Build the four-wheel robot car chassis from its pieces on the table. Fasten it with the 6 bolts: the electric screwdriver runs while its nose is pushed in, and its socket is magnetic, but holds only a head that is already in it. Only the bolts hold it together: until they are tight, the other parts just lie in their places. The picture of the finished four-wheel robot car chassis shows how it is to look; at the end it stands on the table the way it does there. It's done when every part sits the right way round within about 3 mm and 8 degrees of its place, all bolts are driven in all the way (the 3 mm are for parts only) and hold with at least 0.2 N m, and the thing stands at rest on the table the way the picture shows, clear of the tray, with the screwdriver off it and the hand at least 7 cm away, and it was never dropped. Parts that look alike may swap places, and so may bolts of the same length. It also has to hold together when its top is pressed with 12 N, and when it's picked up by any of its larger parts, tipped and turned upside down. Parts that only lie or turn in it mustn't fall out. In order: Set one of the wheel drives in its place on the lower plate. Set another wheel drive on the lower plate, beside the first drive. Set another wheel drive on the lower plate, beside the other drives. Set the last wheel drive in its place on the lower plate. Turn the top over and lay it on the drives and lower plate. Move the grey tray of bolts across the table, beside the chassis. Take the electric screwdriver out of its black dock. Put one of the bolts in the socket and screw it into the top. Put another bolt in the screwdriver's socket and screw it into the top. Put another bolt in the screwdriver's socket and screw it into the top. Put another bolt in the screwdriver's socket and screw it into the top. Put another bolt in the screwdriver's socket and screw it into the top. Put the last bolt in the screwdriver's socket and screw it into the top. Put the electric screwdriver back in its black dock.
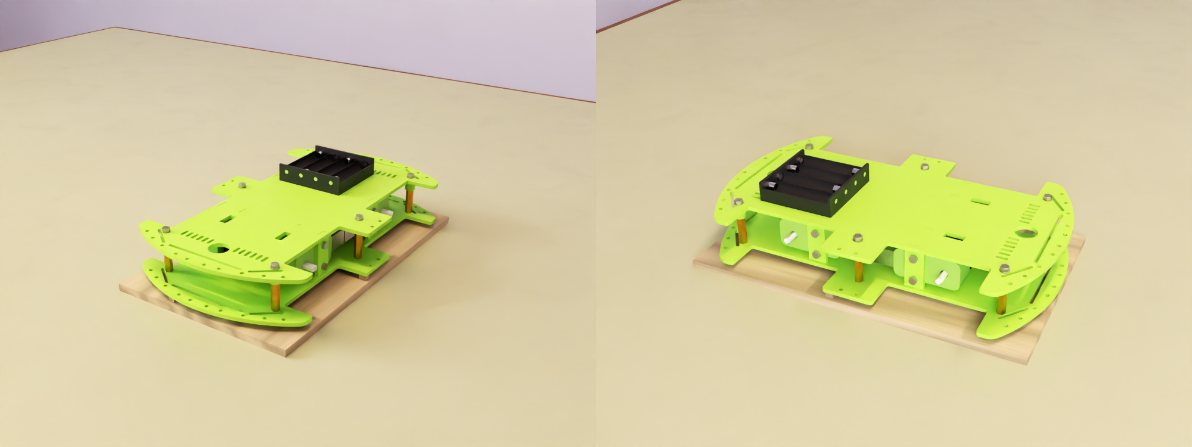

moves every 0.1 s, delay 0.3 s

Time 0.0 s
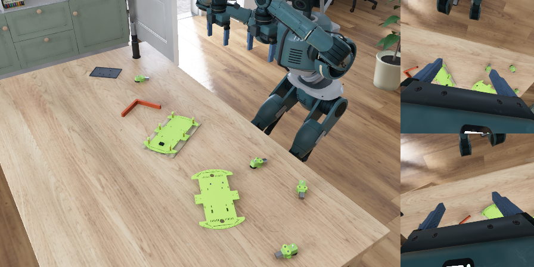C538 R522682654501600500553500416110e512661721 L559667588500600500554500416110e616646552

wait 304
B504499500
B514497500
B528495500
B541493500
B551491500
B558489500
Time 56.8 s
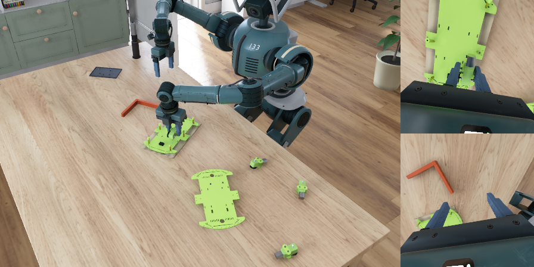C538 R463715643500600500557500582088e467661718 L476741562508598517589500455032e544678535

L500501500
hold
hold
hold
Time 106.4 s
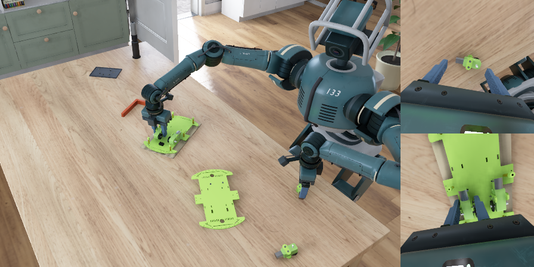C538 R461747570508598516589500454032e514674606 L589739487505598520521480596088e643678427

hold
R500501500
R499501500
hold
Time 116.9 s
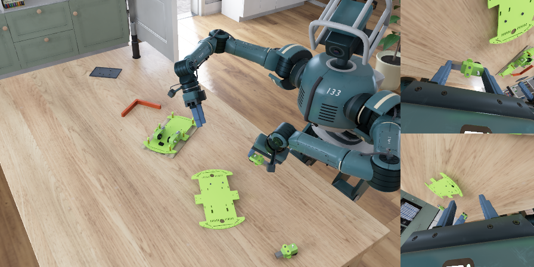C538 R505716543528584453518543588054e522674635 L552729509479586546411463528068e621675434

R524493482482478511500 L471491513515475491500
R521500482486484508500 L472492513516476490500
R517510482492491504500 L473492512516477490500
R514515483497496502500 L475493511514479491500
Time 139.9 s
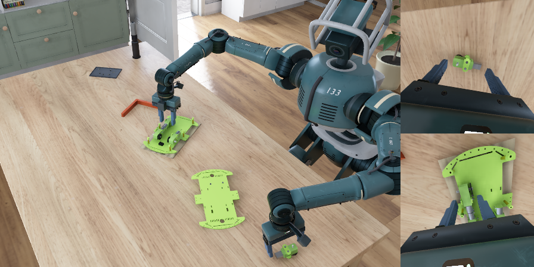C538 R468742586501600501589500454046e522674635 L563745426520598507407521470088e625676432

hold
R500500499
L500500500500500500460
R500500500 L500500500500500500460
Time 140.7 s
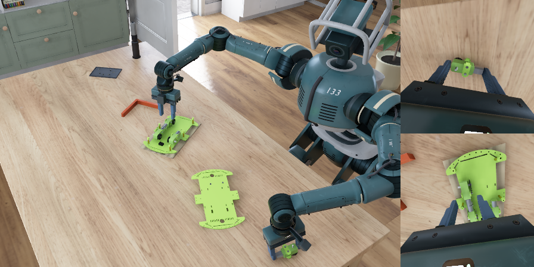C538 R468736586501600501589500454046e523672636 L564749427520598507407521470069e625678431

L500500500500500500490
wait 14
R501500499500499500508 L500498500
R504498495498494499500 L500493500
R509495489496487498500 L500486500
R517492482494478498500 L499478502
R523490475492471497500 L497474507502499501500
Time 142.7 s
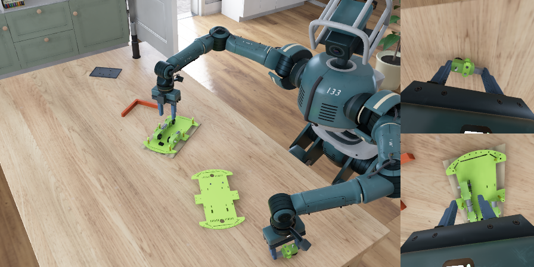C538 R468736585501600501589500455053e523672636 L564748427520598507407521470068e626678431

R527489471490467497500 L494477516504498503500
R528489470488466498500e501498501 L490484526505497505500
R528488470487465499500 L487490533506496507500
R527487470487466500500 L486493537507496507500e502497499
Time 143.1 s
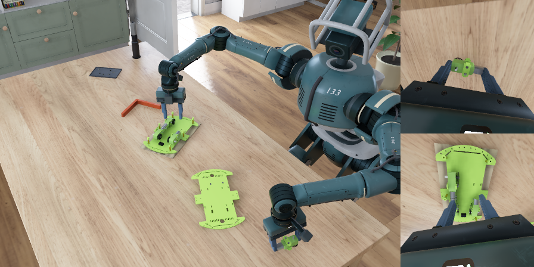C538 R476732576506599492599493489054e523672637 L563739429519598509407520470068e626674432

R527487470486466501500 L485494539508496507500
R528487471486467503500 L485494539509496507500
R529488472485467504500 L486494538509495507500
R529487471484467504500 L486492537508495508500
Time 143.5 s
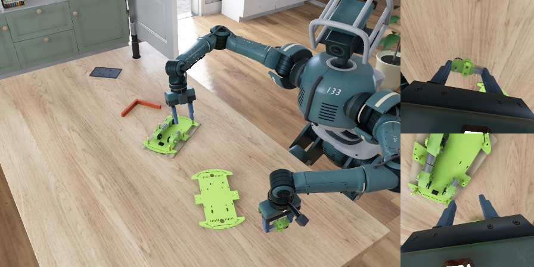C538 R488727563514597478592496540054e523671637 L558735443509598518407515466068e628673431

R529488471483468505500 L485493537508496508500
R528488470482468507500 L485494537508496507500
R527488471482469508500 L485494538508496507500
R527488471481470509500 L485493538508496507500
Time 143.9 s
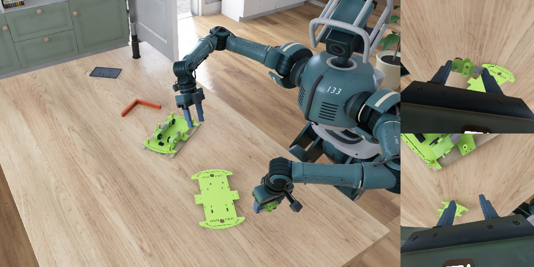C538 R500721551522591466561515578054e523672637 L552732460496595530408509461068e628674431

R528487472481471510500 L486492538509496507500e495500502
R528486472480471511500 L486491539509496507500
R527487471479472512500 L485491539509496507500
R527489470479473512500 L484491539509496507500
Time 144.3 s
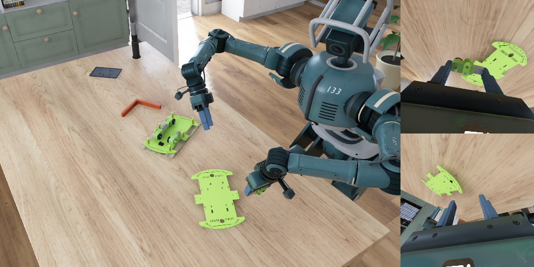C538 R512716538528584453519543588054e521674635 L546729476485590541410505457068e626675431

R524493471482478510500 L486492538509496507500
R522499473486483508500e495503486 L486492538508496507500
R518508477491490505500 L486492536508496507500
R514514481496496503500 L487492534508497506500
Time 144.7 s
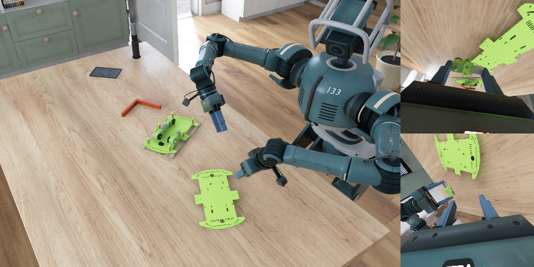C538 R523711526535574443475566571054e519677631 L540726492474582551412502452068e623676433

R509514486 L490494526507497504500
R505509492 L494497517504498503500
R502504496 L498498508
hold
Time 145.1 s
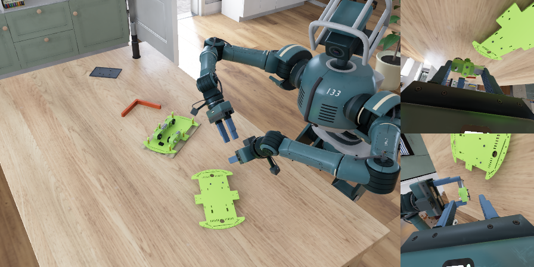C538 R530715516538571440462571560054e517678624 L534722507464573558415501448068e618678435

hold
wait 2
L500500499501500500500
hold
L500500500
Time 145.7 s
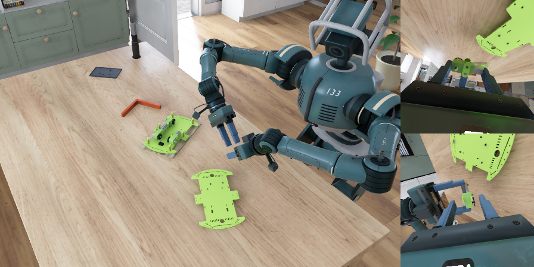C538 R531717515537571440462571560054e517679622 L533722511462571560416500446068e616678436

hold
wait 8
R501502499
R503505496
R506510493500499499500
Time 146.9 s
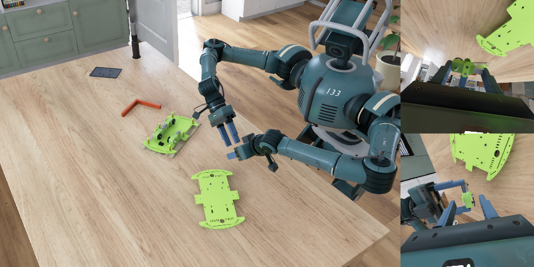C538 R531717515537571440462571560054e517679622 L533722511462570560416501446068e616678435

R508513490
R508513490
R507511491
R505509493
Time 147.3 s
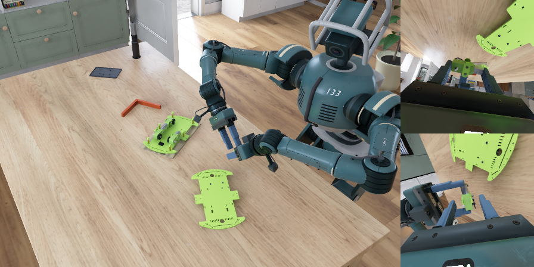C538 R532720513539570440463571560054e516680621 L533722511462570560416501446068e616678435

R503506494
R502504497
hold
R500500500
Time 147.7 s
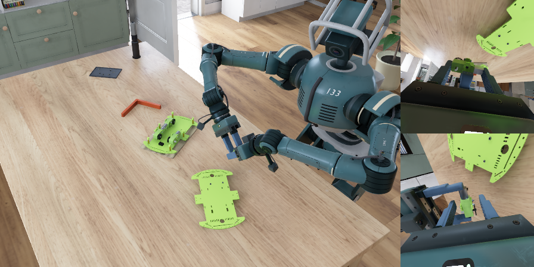C538 R535724509539570440463571559054e515681617 L533722511462570560416501446068e616678435

R500500500499500500460
R500500500500500500460
R500500500500500500460
R500499500500500500460
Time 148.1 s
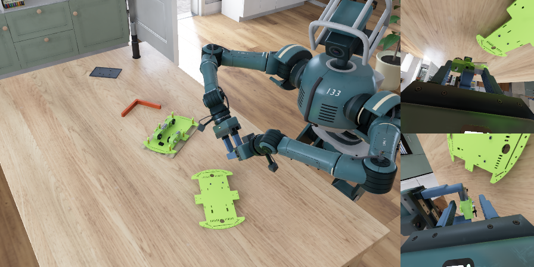C538 R535725508538570440463571559054e515682616 L533722511462570560416501446068e616678435

R500500500500500500467
hold
hold
hold
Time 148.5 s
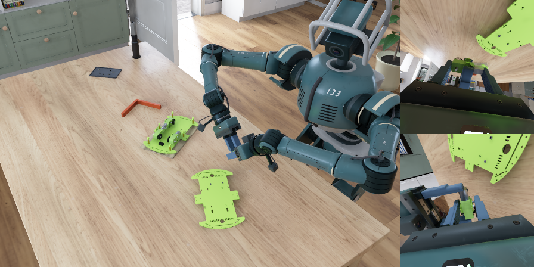C538 R535725508538570440463571559032e515682616 L533722511462570560416501446068e616678435

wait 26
L500500500500500500520
hold
hold
hold
hold
hold
